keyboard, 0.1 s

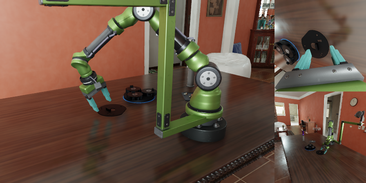R -157 366 897, 29 92 27, -67 40 -62, 64. Camera 1175, 0 33 94, 100 0 0

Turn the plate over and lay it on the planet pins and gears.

> d6 f2 w4 k3 j4 x24
